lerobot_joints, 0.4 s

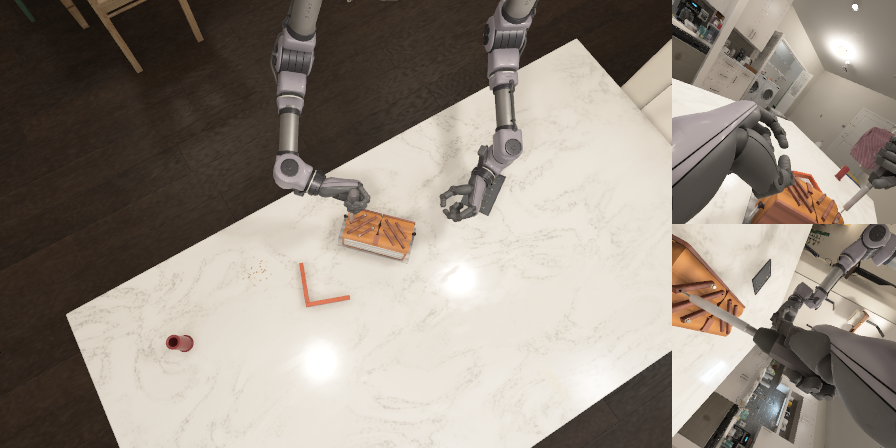R joints -1 16 80 -84 69 -1, 484 -146 273, 84 48 -23, -51 86 -7, 0, tips 64 97 78, 20 33 77, 5 29 63, -10 28 60, -27 40 71. L joints -12 3 93 98 -39 -26, 434 69 198, 25 -94 -22, -96 -22 -17, 1, tips 15 -35 108, 22 -58 110, 5 -44 74, -11 -40 66, -27 -37 59. Torso joints 630. Base. Camera 820 -215 1358, -29 0 -96, 2 100 0
{"right_j1.pos": -0.5, "right_j2.pos": 15.7, "right_j3.pos": 80.5, "right_j4.pos": -84.3, "right_j5.pos": 69.2, "right_j6.pos": -0.5, "right_grip.pos": 0, "right_thumb_x.pos": 63.5, "right_thumb_y.pos": 96.9, "right_thumb_z.pos": 78.4, "right_index_x.pos": 20.5, "right_index_y.pos": 33.1, "right_index_z.pos": 76.7, "right_middle_x.pos": 5.0, "right_middle_y.pos": 29.1, "right_middle_z.pos": 63.0, "right_ring_x.pos": -10.4, "right_ring_y.pos": 28.5, "right_ring_z.pos": 59.9, "right_little_x.pos": -27.4, "right_little_y.pos": 40.2, "right_little_z.pos": 71.4, "left_j1.pos": -12.1, "left_j2.pos": 2.6, "left_j3.pos": 92.8, "left_j4.pos": 97.7, "left_j5.pos": -38.8, "left_j6.pos": -25.7, "left_grip.pos": 1, "left_thumb_x.pos": 15.4, "left_thumb_y.pos": -34.9, "left_thumb_z.pos": 108.4, "left_index_x.pos": 21.9, "left_index_y.pos": -58.5, "left_index_z.pos": 109.9, "left_middle_x.pos": 5.0, "left_middle_y.pos": -43.9, "left_middle_z.pos": 74.1, "left_ring_x.pos": -11.3, "left_ring_y.pos": -40.3, "left_ring_z.pos": 65.8, "left_little_x.pos": -27.0, "left_little_y.pos": -37.5, "left_little_z.pos": 59.4, "t1.pos": 630.0, "forward.pos": 0.0, "left.pos": 0.0, "turn_left.pos": 0.0}

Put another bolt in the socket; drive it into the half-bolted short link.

{"right_j1.pos": -0.6, "right_j2.pos": 15.6, "right_j3.pos": 80.9, "right_j4.pos": -85.2, "right_j5.pos": 68.7, "right_j6.pos": 0.4, "right_grip.pos": 0, "right_thumb_x.pos": 64.9, "right_thumb_y.pos": 95.2, "right_thumb_z.pos": 80.2, "right_index_x.pos": 20.5, "right_index_y.pos": 33.2, "right_index_z.pos": 71.9, "right_middle_x.pos": 5.0, "right_middle_y.pos": 30.6, "right_middle_z.pos": 59.2, "right_ring_x.pos": -10.4, "right_ring_y.pos": 29.9, "right_ring_z.pos": 56.8, "right_little_x.pos": -27.6, "right_little_y.pos": 40.3, "right_little_z.pos": 70.0, "left_j1.pos": -12.1, "left_j2.pos": 2.6, "left_j3.pos": 92.8, "left_j4.pos": 97.6, "left_j5.pos": -38.8, "left_j6.pos": -25.6, "left_grip.pos": 2, "left_thumb_x.pos": 15.4, "left_thumb_y.pos": -34.4, "left_thumb_z.pos": 108.4, "left_index_x.pos": 21.7, "left_index_y.pos": -58.6, "left_index_z.pos": 109.8, "left_middle_x.pos": 5.0, "left_middle_y.pos": -43.9, "left_middle_z.pos": 74.2, "left_ring_x.pos": -11.4, "left_ring_y.pos": -40.3, "left_ring_z.pos": 65.9, "left_little_x.pos": -27.3, "left_little_y.pos": -37.4, "left_little_z.pos": 59.5, "t1.pos": 630.1, "forward.pos": 0.0, "left.pos": 0.0, "turn_left.pos": 0.0}
